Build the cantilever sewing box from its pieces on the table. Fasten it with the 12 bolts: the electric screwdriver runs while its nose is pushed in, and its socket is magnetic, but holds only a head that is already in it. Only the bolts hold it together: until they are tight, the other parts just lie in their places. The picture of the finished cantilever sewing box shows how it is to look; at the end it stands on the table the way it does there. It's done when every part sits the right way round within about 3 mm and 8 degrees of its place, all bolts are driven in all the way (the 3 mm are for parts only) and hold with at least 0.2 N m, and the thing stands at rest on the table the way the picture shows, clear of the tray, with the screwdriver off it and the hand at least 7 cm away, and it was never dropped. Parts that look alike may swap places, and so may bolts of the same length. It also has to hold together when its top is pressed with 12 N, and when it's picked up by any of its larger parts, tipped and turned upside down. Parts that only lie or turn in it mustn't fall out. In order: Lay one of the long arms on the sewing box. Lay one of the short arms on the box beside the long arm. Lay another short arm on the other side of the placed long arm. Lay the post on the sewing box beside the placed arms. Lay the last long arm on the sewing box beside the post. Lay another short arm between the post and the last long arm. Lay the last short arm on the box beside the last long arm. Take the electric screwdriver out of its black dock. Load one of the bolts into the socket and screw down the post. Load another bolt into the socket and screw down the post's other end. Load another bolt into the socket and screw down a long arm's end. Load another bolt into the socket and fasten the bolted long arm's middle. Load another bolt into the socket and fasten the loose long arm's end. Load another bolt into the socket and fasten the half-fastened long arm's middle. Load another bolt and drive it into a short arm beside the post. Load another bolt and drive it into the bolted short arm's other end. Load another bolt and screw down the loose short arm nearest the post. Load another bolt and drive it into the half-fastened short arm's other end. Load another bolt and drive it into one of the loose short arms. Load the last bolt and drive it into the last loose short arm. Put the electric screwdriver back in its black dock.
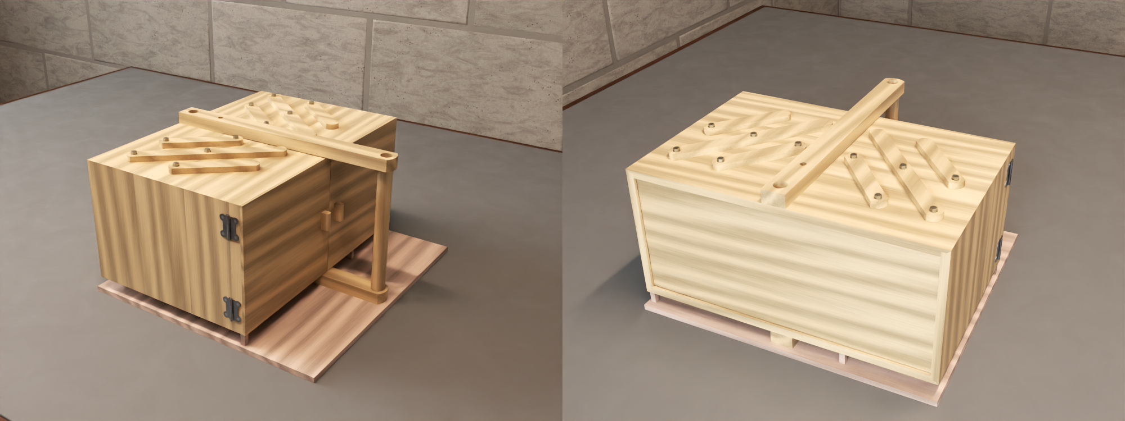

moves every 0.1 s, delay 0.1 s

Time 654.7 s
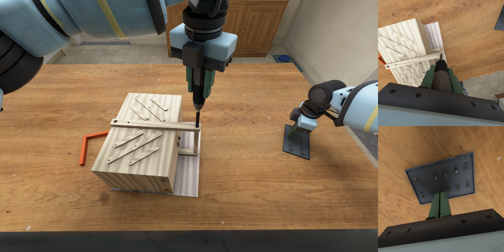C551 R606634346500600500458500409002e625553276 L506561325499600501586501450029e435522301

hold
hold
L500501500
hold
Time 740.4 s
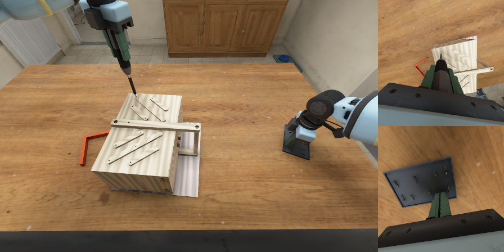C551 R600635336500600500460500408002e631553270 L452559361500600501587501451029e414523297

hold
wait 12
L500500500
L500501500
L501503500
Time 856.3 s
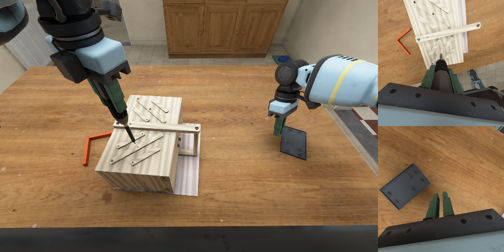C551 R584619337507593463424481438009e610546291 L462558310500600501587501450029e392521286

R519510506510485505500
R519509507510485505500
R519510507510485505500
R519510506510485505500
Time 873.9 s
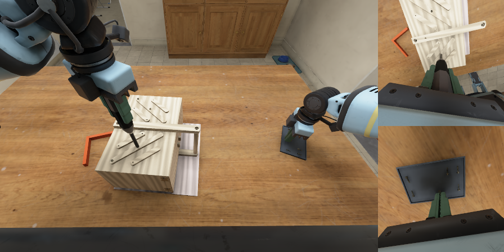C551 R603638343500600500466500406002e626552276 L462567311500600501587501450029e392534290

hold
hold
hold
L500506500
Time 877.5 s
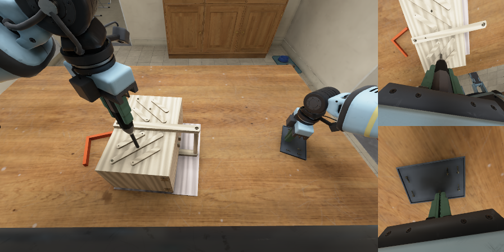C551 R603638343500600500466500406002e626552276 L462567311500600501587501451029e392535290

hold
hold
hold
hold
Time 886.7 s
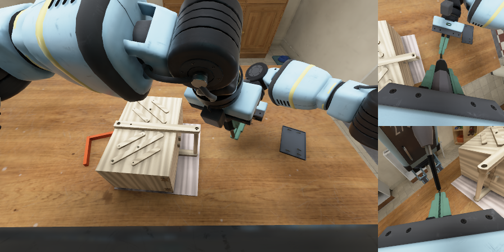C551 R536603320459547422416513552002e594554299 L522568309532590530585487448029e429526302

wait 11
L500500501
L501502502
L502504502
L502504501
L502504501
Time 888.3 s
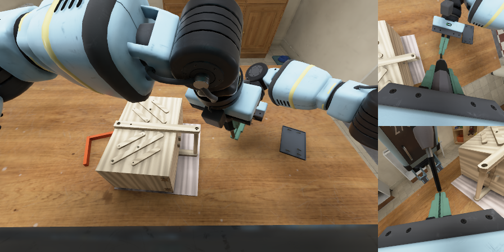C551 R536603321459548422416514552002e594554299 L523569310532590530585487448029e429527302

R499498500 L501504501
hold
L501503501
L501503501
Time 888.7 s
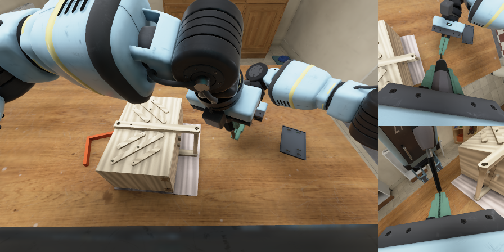C551 R536603321460548422416514552002e594554299 L523570310532590530585487448029e430527302

L501503501
hold
L501504501
hold
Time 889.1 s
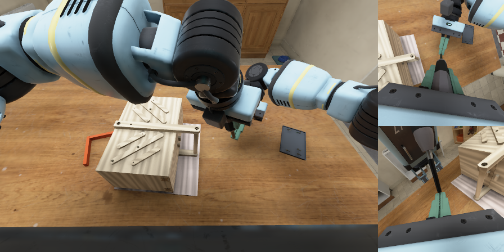C551 R536603321459548422416514552001e594554299 L523570310532590530585487448029e430528302

hold
L501503501
hold
L501503501
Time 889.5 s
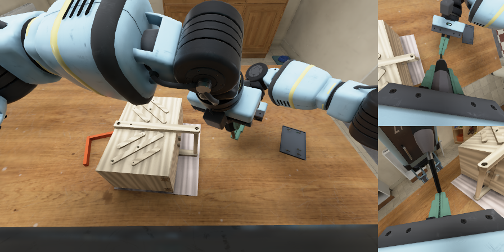C551 R536603321460548422416514552001e594554299 L524571310532590530585487448029e430528302

L501503501
hold
L501503501
L500501500
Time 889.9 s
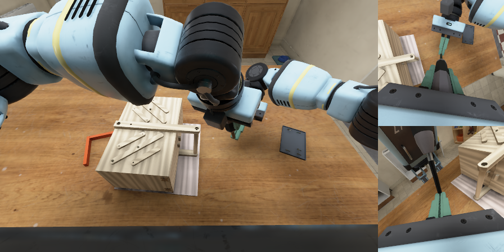C551 R536603321459548422416514552002e594554299 L524571310532590530585487449029e430528302

L499498499
L499498499
L499500500
hold
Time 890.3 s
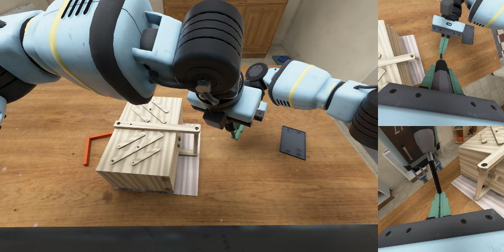C551 R536603321459548422416514552001e594554299 L523571310532590530585487449029e430528302

hold
hold
Le507536505
hold
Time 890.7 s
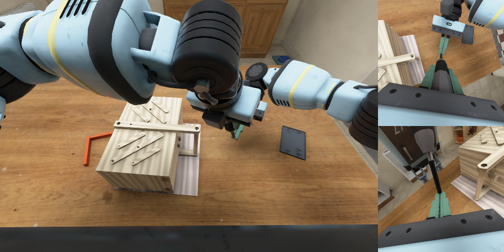C551 R536603321459548422416513552001e594554299 L523570310532590531585487448029e430528302

hold
hold
hold
hold
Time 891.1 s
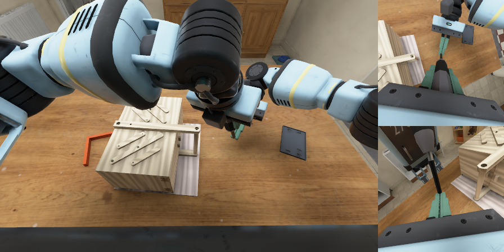C551 R536603321459548422416513552001e594554299 L523570310532590530585487448029e431537303

hold
hold
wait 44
R499499499500500500517
hold
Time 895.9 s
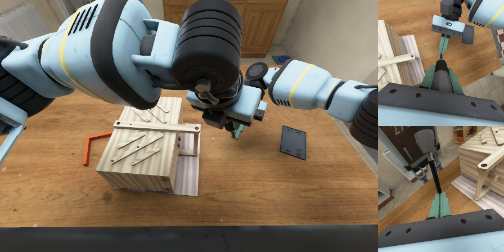C551 R536603321459548422416513552001e594554298 L523570310532590530585487448029e431537303

hold
hold
R501501500
hold
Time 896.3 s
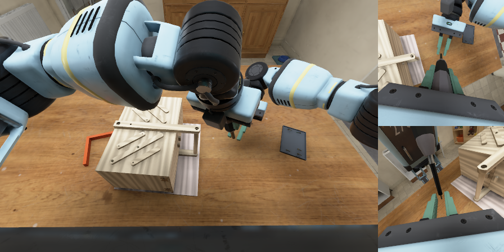C551 R535602320459548422416513552018e594554298 L523571310532590530585487449029e431537303

L500498499
R500500500 L499495499
R501499501 L498492498
R503497504 L496489496
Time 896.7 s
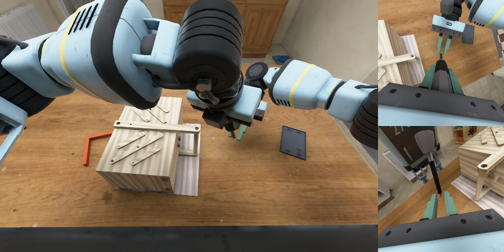C551 R536602320459548422416513552018e594554298 L523570310532590530585487448029e431536303

R505495507 L495487495
R506493510 L493484496
R508493513501499500500 L489484499
R511496513502496501500 L482485505499500502500
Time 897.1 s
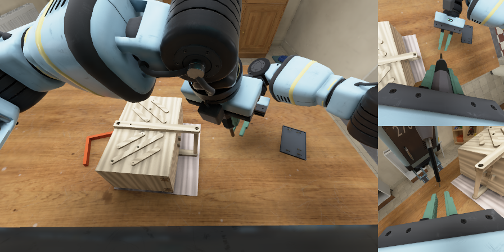C551 R538600324459548422416513552018e593553299 L521564308532590530585487448029e430534303

R515500511504493502503 L475488511497500503500
R521505509507489503500 L467490519496500504500
R525508507509487504493e496495503 L461491525495500505500
R526510507510486504500 L460492526495500506500
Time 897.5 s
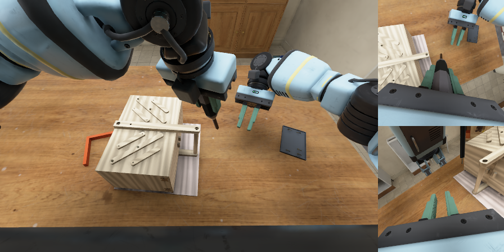C551 R545601329467553422409506542021e588553301 L509559314527593526585489449029e422532302

R527510507511485504493e499492502 L461493526495500506500
R527510507511485505500 L460493527495500506500
R527510508510485505500 L458494527495500506500
R526511508510485504500 L458494525495500506500
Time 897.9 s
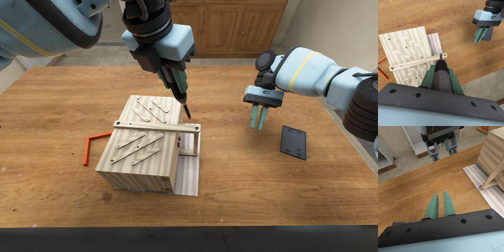C551 R557605332479563425403494522013e588550301 L491556325519597518586492450029e412531299

R526510508511485504497 L458493525495500506500e486492493
R527510508511485504507 L458494526495500506500e487484492
R526510508510485504500 L459495527495499506500e489483492
R526512508510485504500 L459496527495499506500e493483493
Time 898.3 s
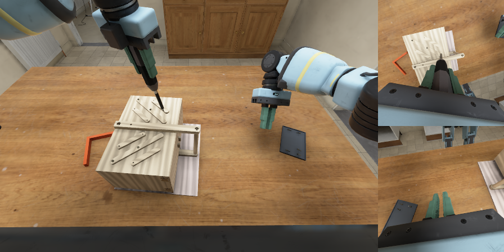C551 R568610335491573432401486498010e591549300 L473555337510599510586496450029e406528296

R527508510511485505500 L459494526496500506500e496481493
R526510509510485504500e517495495 L461497524496500506500e499484495
R525512508510485504503 L467502521496500505500e501488497
R525514507510485504500 L477509515497500504500
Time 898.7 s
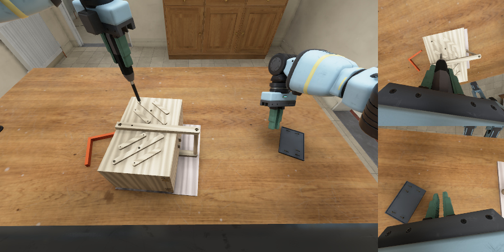C551 R580616340500582443405482474013e595547299 L455555348502600502587499451029e404521294

R525503513512486505496 L488503509
R525512508510486505500 L495513502
R524510509510485505500 L499508500500500500500
R524509510511485504500 L501502500
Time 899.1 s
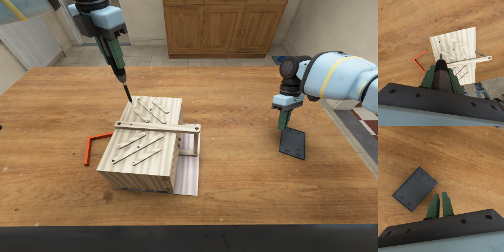C551 R590619344505590457415481451008e603548296 L450559351500600501587501450029e403522294

R524509509511486504500 L501500499
R524509509510486505500
R525510510510485505500
R525510511510485504500
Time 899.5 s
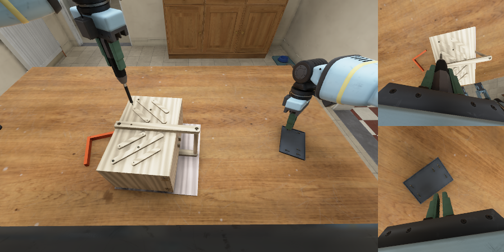C551 R601623348506596472429485431008e611548291 L450560351500600501587501450029e403523294

R525509511511486504500e517500490
R525508511511486504500 Le501498500
R525508509510485504500 L500499500
R522508509510486504500
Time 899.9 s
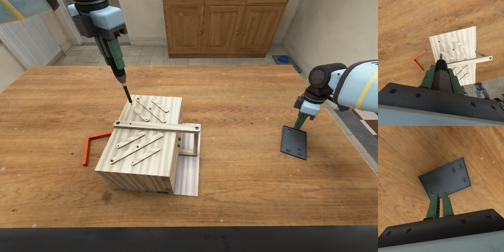C551 R612626352504599489447493416008e617547285 L450558350500600501587501450029e403521293

R519514506508489504500
R512517505506493503500
R507518503503496501500
R502515502502498500500
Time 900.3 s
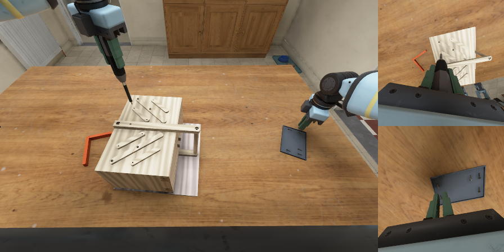C551 R618632354500600499460499408008e621550282 L451558350500600501587501450029e403521293

R500510501
R500505500500500500500
hold
hold
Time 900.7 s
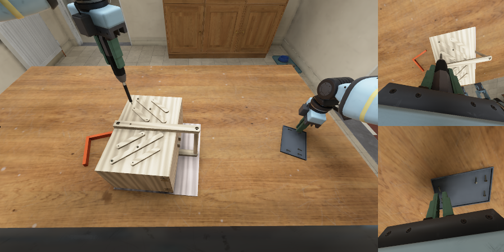C551 R619636355500600500461500408008e620553282 L451558350500600501587501450029e403521293

hold
hold
hold
hold
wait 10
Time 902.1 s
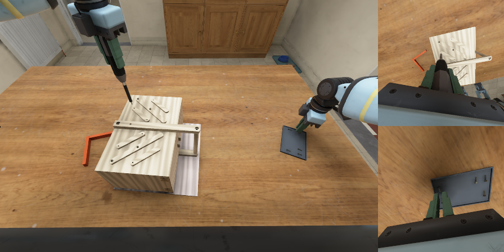C551 R619636355500600500461500408008e620553283 L451558350500600501587501450029e403521293

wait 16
R501501500 L500501500
R502504499500501500500 L501506500
R502507499 L501510501
R502508499500501500500 L501509501
R502506500500501500500 L500505500
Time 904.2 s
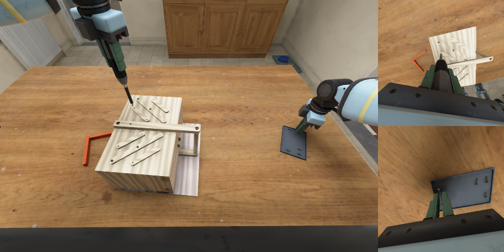C551 R619637354500600500460500408008e620554283 L451560350500600501587501450029e403522293

R501503500 L500501500
hold
hold
hold
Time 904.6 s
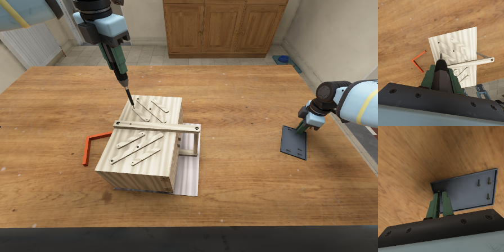C551 R620639354500600500460500409008e619555283 L451562351500600501587501450029e403523293

hold
hold
hold
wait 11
R500501499
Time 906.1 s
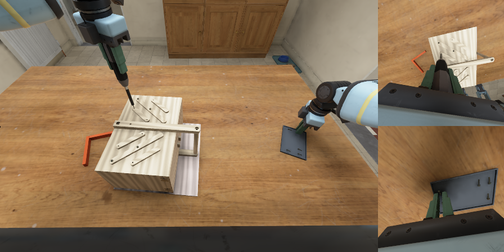C551 R620639354500600500460500409008e619555283 L451562351500600501587501450029e403523293

R500502499
R500502500
R500502500
R500503500
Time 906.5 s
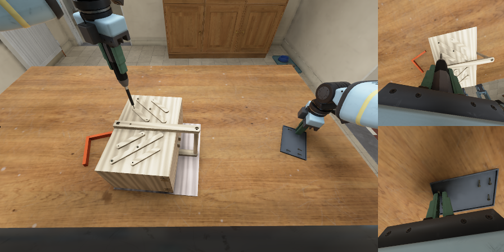C551 R620640354500600500460500409008e619555283 L451562351500600501587501450029e403523293

R500503500
R499503500
R500502500
R500500500
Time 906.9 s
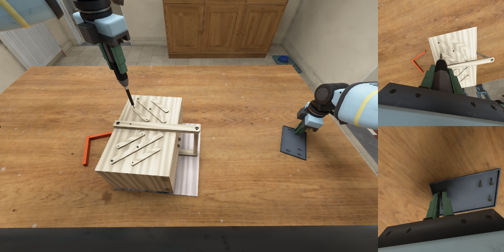C551 R620641354500600500460500408008e619556283 L451562351500600501587501450029e403523293

hold
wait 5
R500500499500500500492
hold
hold
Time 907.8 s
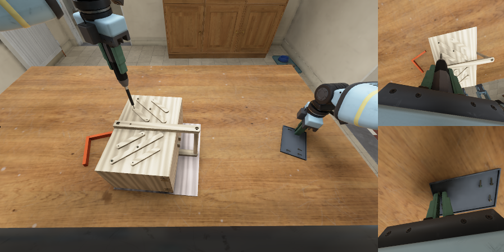C551 R620641354500600500460500409008e619556283 L451562351500600501587501450029e403523293

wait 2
R500499500
R500497500
R500493500
R500491500
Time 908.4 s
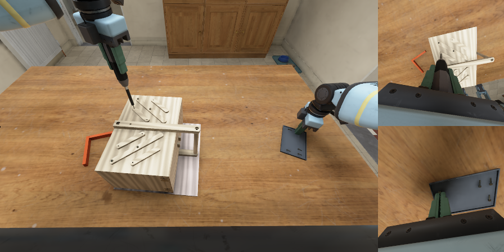C551 R620640354500600500460500409002e619556283 L451562351500600501587501450029e403523293

R500494500
hold
hold
hold
hold
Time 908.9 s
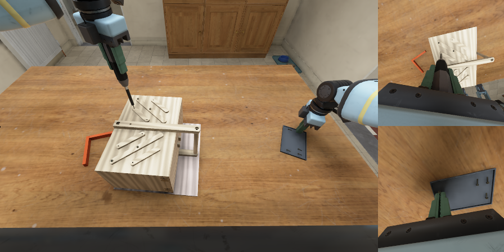C551 R620638354500600500460500408002e620555282 L451562351500600501587501450029e403523293

hold
hold
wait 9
L500501500
L500503500
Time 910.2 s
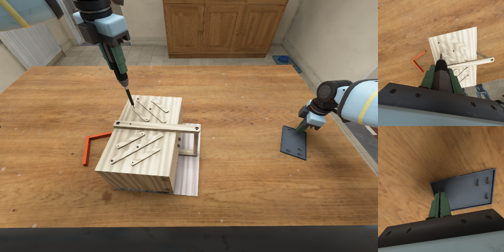C551 R620638354500600500460500409002e620555282 L451562351500600501587501450029e403523293

L500505500
L500505500
L500504500
hold
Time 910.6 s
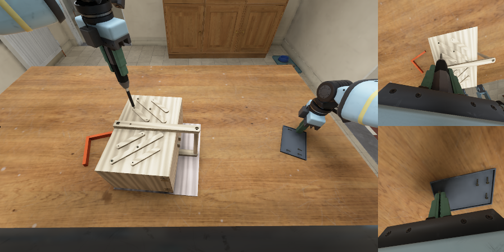C551 R620638354500600500460500409002e620555282 L451564351500600501587501450029e402524293

L500501499
L500502500
L500502500
L500503500
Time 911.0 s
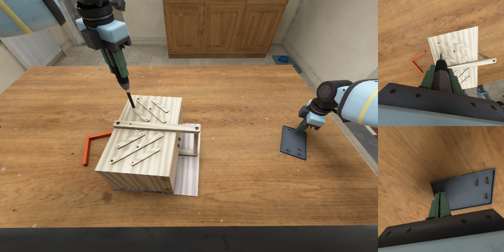C551 R620638354500600500460500409002e620555282 L451565351500600501587500450029e402524293

hold
R500500500
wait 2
L500501500
hold
L500502500
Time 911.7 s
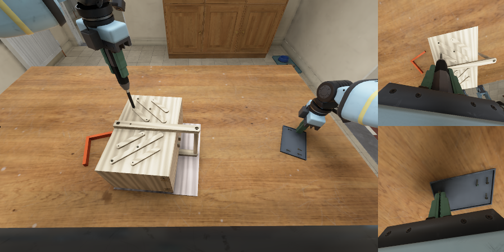C551 R620638354500600500460500409002e620555282 L451565351500600501587501450029e402524293

hold
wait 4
Le501521505
hold
hold
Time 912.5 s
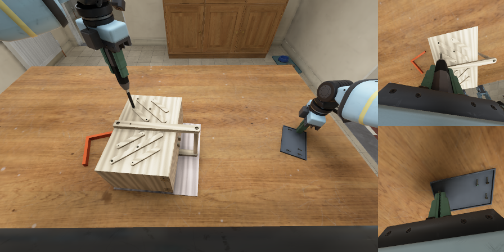C551 R620638354500600500460500409002e620554282 L451565350500600501587501450029e402527294

hold
hold
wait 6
L500503500
L500504500
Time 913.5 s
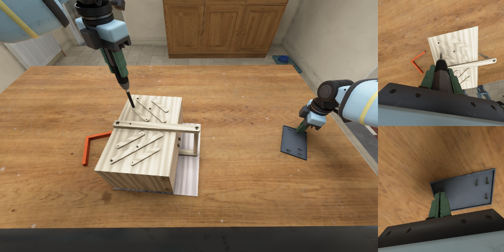C551 R620637354500600500460500409002e620554282 L451565350500600501587501450029e402529294

L500505501
L500505501
L500505500
L500506500
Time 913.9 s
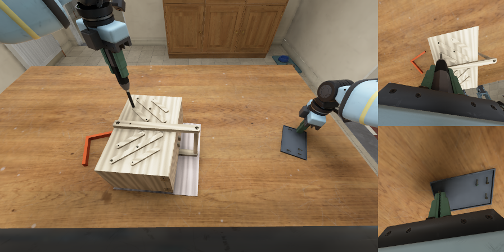C551 R620637354500600500460500409002e620554282 L451565350500600501587501450029e402529295

hold
hold
L500506501
hold
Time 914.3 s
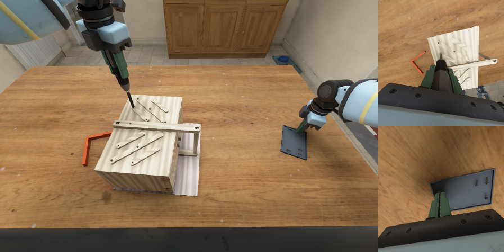C551 R620637354500600500460500409002e620554282 L451566350499600501587501450029e402529295

hold
L500506500
hold
L500506501
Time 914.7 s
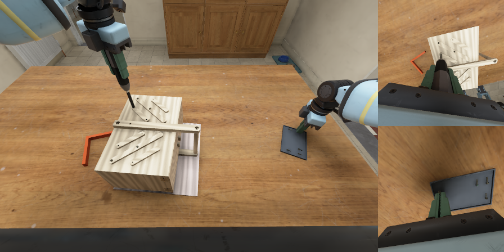C551 R620637354500600500460500409002e620554282 L451566350499600501587501450029e402529295

L500507501
hold
hold
hold
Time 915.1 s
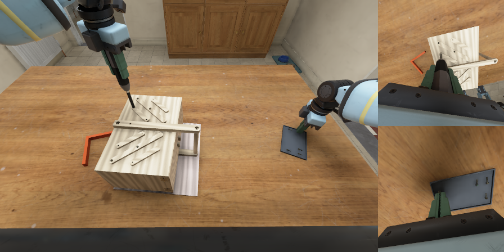C551 R620637354500600500460500409002e620554282 L451566350499600501587501450029e402530295

hold
hold
hold
hold
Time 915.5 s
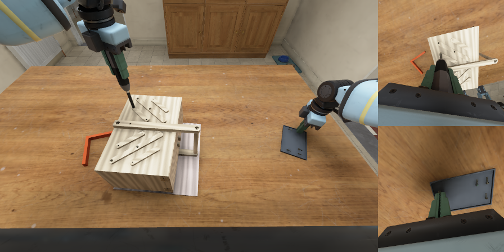C551 R620637354500600500460500409002e620554282 L451566350499600501587501450029e402530295

hold
L500507501
hold
hold
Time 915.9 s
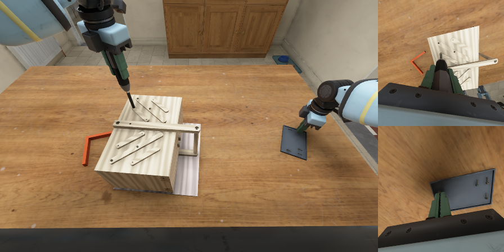C551 R620637354500600500460500409002e620554282 L451566350499600501587501450029e402530295

hold
hold
hold
hold
